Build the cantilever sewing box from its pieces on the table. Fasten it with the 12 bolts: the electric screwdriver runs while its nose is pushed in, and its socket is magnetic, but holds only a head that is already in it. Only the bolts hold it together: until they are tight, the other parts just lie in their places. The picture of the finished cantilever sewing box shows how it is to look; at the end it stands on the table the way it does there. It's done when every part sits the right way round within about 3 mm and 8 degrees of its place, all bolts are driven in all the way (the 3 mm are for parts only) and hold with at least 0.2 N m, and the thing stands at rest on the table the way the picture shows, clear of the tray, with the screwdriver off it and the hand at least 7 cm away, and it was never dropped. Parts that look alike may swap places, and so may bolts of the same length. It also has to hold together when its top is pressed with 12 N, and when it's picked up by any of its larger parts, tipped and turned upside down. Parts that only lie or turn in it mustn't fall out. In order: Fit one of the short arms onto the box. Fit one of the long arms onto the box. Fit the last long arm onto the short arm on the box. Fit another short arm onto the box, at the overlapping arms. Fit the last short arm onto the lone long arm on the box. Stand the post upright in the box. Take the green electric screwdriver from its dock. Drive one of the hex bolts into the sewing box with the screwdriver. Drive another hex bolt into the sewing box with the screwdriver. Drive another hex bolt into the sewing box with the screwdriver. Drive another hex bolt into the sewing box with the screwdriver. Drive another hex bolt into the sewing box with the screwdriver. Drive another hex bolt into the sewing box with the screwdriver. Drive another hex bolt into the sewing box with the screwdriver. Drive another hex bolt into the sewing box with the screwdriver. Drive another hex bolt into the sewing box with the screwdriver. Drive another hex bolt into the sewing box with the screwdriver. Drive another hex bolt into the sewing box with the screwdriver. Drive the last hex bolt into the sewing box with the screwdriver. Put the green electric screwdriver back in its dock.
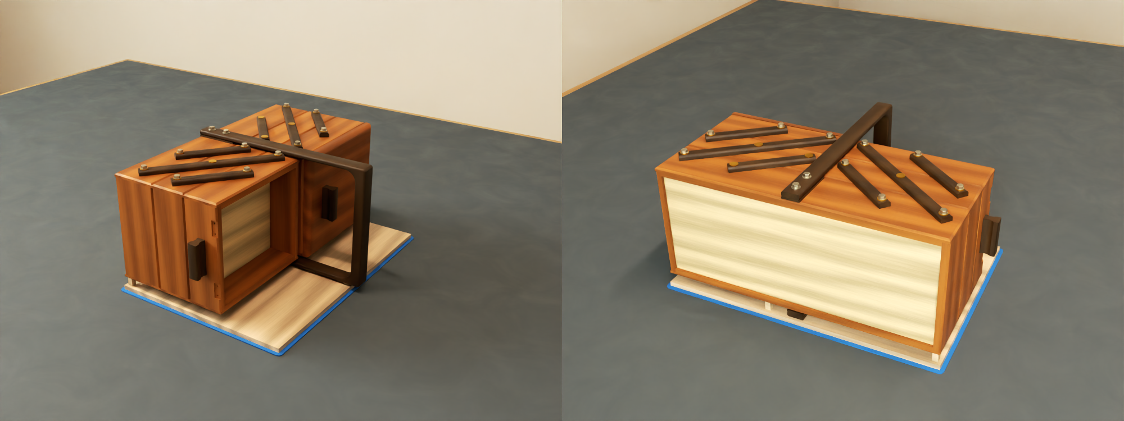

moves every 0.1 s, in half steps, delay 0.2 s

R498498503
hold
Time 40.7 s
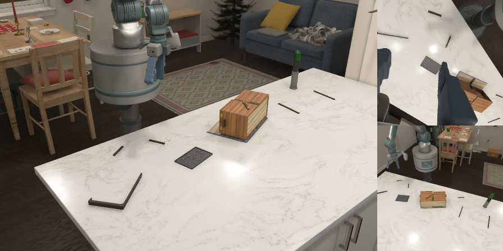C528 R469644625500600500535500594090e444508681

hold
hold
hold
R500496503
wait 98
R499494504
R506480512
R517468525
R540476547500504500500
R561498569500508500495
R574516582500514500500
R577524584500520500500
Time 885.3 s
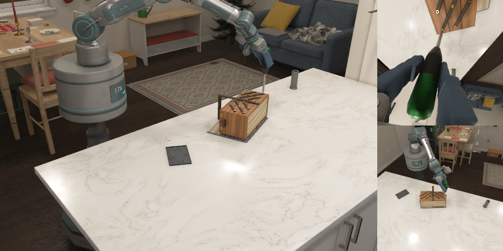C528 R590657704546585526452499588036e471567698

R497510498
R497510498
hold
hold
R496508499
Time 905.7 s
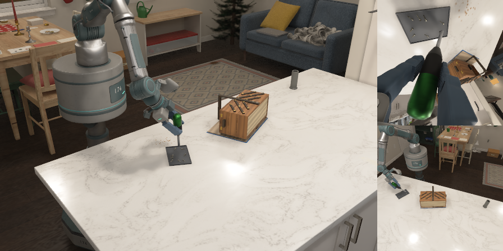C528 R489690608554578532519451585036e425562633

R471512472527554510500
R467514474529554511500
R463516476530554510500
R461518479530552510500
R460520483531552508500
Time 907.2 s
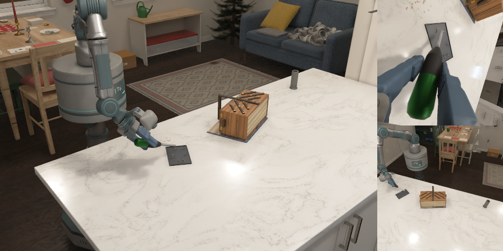C528 R462706597565574513569449448036e408570621

R465514531538548508500
R468510534537546510500
R471508536537544510500
R477506535536542509500
R479504532531536508500
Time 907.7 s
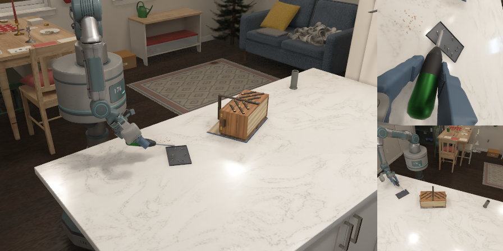C528 R453711604565575511541477412036e404570620

R483506527524528505500
R496514519515518503500
R506518512
R508512506503502502500
hold
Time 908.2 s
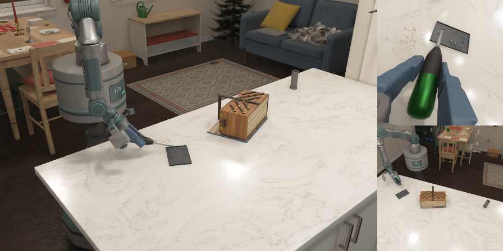C528 R450714610564576511517499402036e404572619

hold
hold
R499494502500500497500
hold
hold
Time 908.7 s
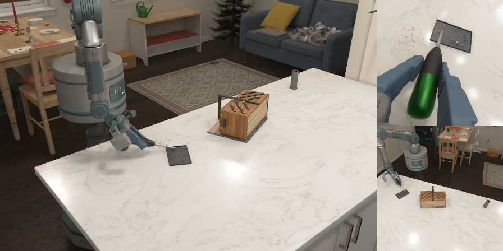C528 R450716610563577511517500401036e405572619

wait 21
R502498504
R514504505
R524508508
R527510507
R522508507
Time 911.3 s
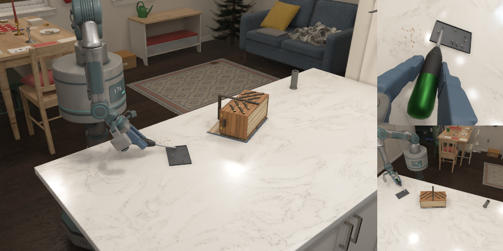C528 R452716610564576511517500401036e407574619

R520502507
R518498506
R518496506
R516496505
hold
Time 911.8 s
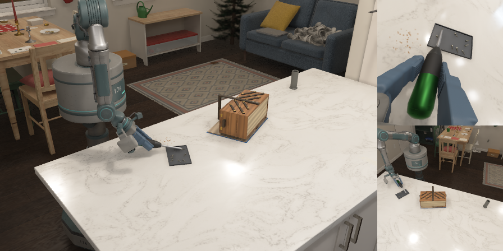C528 R458718611565575511517500401036e411576619

hold
hold
R500498503
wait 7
R500496503
R499496502
hold
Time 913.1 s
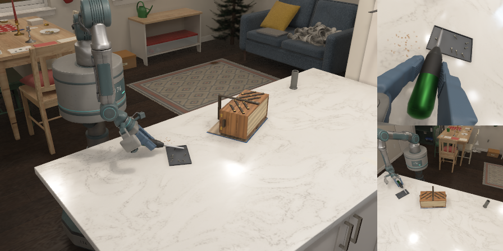C528 R460718612564576511517500401036e412576620

R499496502
hold
R500498503
hold
hold
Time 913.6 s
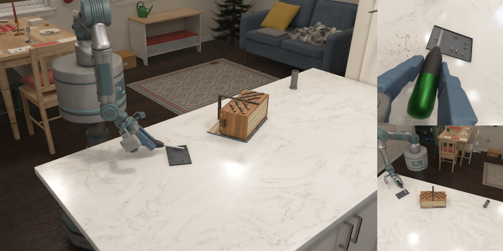C528 R460718612564576511517500401036e412575620

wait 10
R500500503
hold
R502502504
R503502502
hold
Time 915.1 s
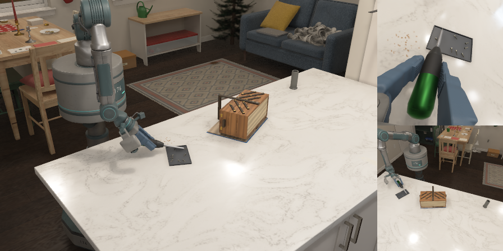C528 R460718612565575511517500401036e412576620

R503500502
R502500504499502504500
hold
R503502502
hold
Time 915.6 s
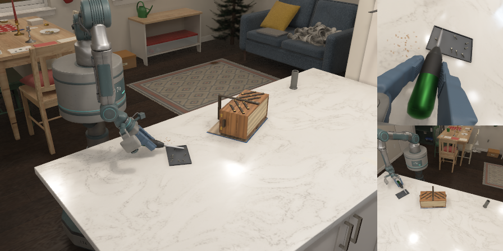C528 R460718612565575511517500401036e412576620

hold
R504500505
hold
R502500504
hold
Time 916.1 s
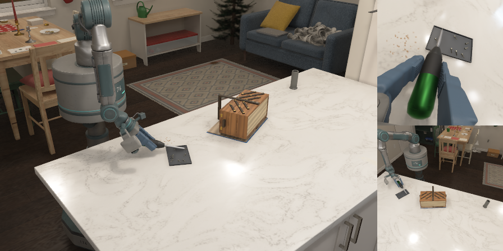C528 R461719612565575511517500401036e413576620

R503502502
hold
hold
R502500504
hold
hold
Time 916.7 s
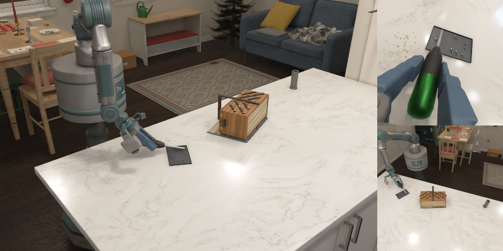C528 R461719612565575511517500401036e413577620

hold
hold
hold
hold
hold
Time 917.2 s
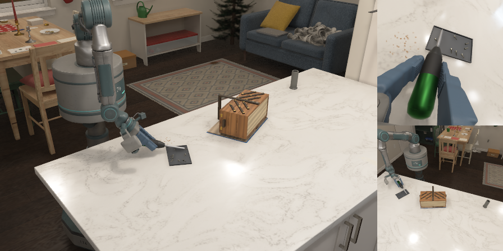C528 R461719612565575511517500401036e413576620

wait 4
R496492502
R487482501
R474476498
R461476499
R455480497
R458486496
R472492497
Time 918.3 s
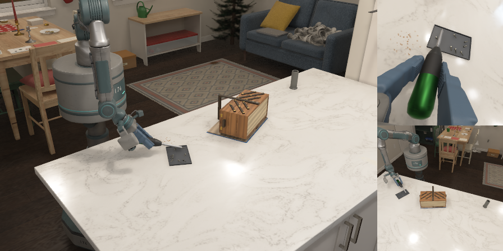C528 R455715611564576510517500401036e408572620

hold
hold
hold
hold
hold
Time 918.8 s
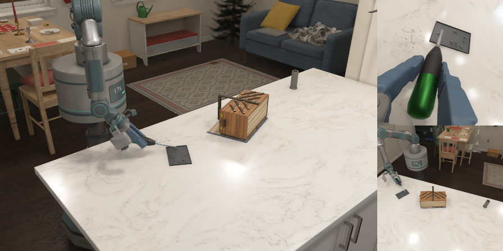C528 R451714610564576511517500401036e405571619

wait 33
R498492503
R505474504497496498500
R515454503494492498500
R529444504487482498500
R540448502481472496500
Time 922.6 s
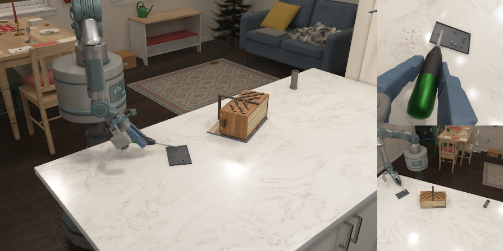C528 R452712610564576510518498402036e405568621

R550452499474462491500
R554454497470456490500
R557454497468454489500
R560454497465452490500
R563452499465452490500
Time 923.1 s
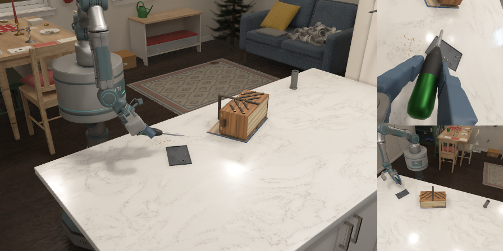C528 R463700610564576514545477414036e412560628

R566450501467450488500
R568448505467450488500
R567450510467452488500
R568448515465452487500
R570448519467452488500
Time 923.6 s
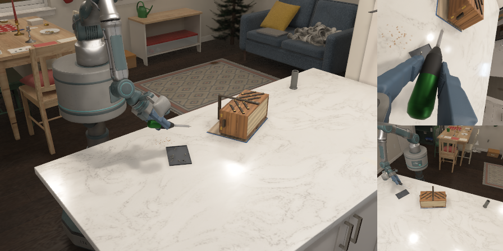C528 R480689610564575520572451451036e420554635

R572450523467450488500
R574450527468450486500
R572450533468450486500
R570448539468452486500
R567446547468452486500
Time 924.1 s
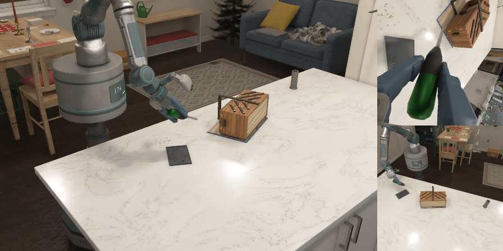C528 R499677615562574525576436502036e428550643

R567450551469450485500
R565452553471448486500
R563454556471450486500
R561454559469450485500
R557452564469450485500
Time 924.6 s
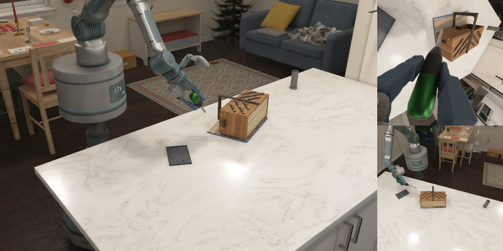C528 R516666627558575531557435551036e435546653

R553454566471448486500
R549458568471448486500
R546460569471448486500
R544460569472450484500
R540464571472450484500
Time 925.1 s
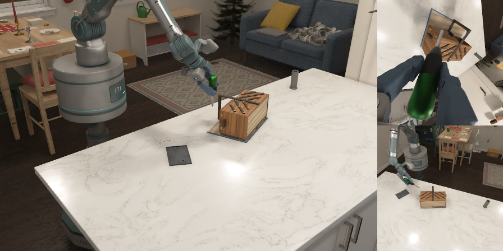C528 R530656643553577536518449584036e440542664

R534468575473448485500
R532470575473448485500
R530470571473448485500
R527474572473448485500
R526478573473446485500
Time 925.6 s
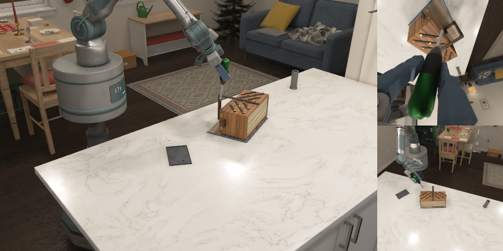C528 R540649661546580539471472591036e444540674

R527482572476450485500
R530486567479454487500
R532496561483462490500
R531510552488470493500
R522526534494484495500
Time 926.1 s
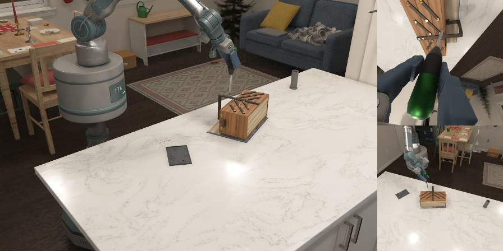C528 R547645678538583540432495573036e449540683

R511532513
R500524500
R497506498501500498500
hold
hold
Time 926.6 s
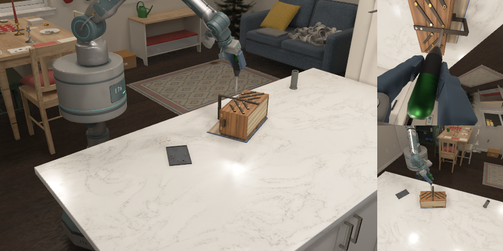C528 R552652684536584541425500566036e453545684

R497496500
hold
R497496500498500499500
hold
hold
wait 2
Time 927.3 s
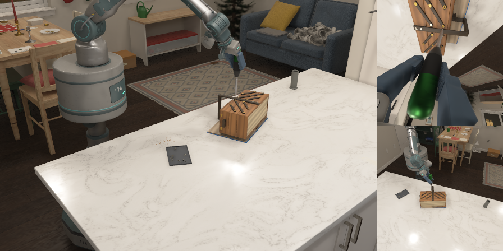C528 R552652684536584541425500566036e453545684

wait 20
R496496499
R497500498
R495504496
R495508496
R495506496
R497504498
R498502499
R497504500
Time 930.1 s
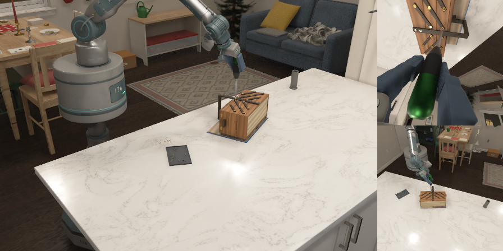C528 R551654683536584541425500566036e454546683

R497502500
hold
hold
hold
hold
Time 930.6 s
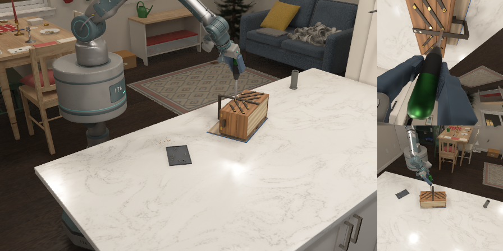C528 R551655683536584541425500566036e454546683

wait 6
R497498500
R497494500
R497490500
R497488500
R497490500
R496494499
R496500499
R497500500
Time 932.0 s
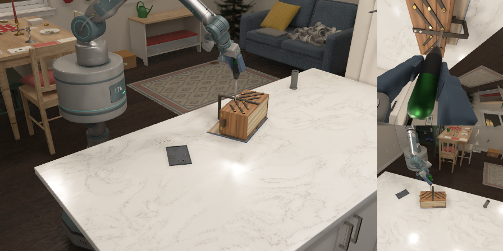C528 R551654683536584541425500566036e454546683

R497502500
hold
hold
hold
hold
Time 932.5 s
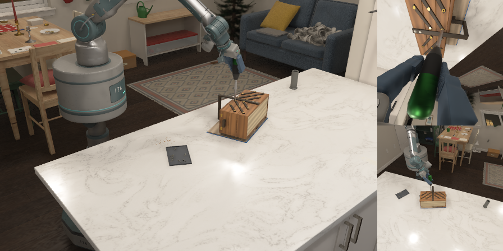C528 R551655683536584541425500566036e454546683

hold
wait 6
R499494502
R499490502
R499488502
R498490499
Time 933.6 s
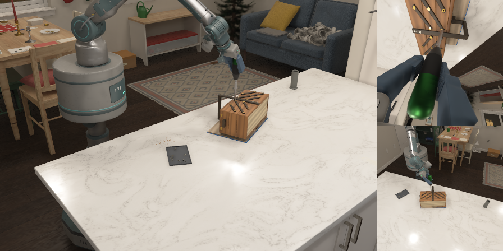C528 R551655683536584541425500566036e454546683

R498494499
R498500499
R497502500
R497502500
hold
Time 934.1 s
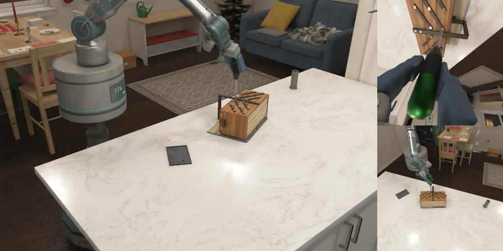C528 R551655683536584541425500566036e454546683

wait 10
R497494500
R497490500
R499488502
R500490503
R499494504
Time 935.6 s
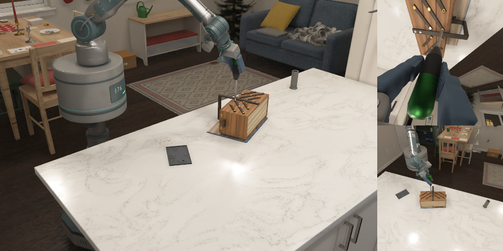C528 R551655683536584541425500566036e454546683

R499498502
R497500500
R498502499
hold
R497500500
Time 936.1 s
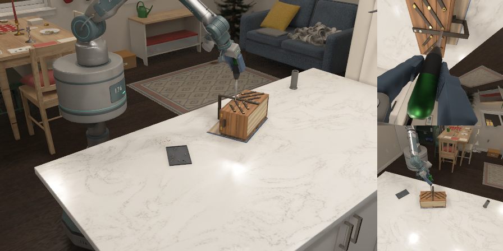C528 R551655684536584541425500566036e454546683

hold
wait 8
R497496500
R497490500
R498488499
hold
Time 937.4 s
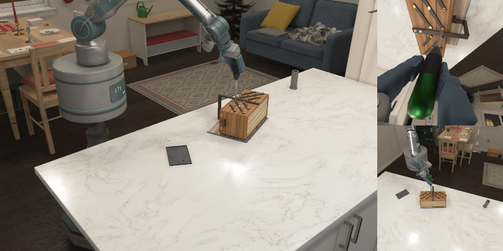C528 R551655683536584541425500566036e454546683

R498494499
R498498499
R498502499
R497502500
hold
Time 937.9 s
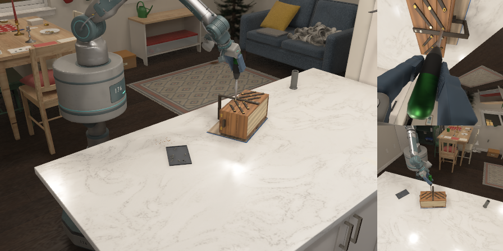C528 R552655683536584541425500566036e454546683

R497500500
R497500500
hold
hold
hold
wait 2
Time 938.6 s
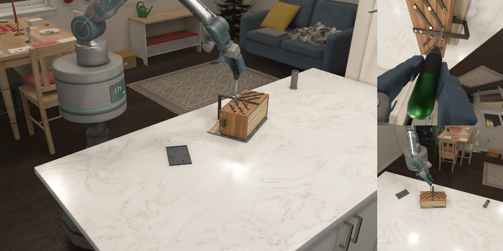C528 R552655683536584541425500566036e454546683

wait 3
R497496500
R497492500
R497488500
hold
R497492500
R497498500
R497502500
R497502500
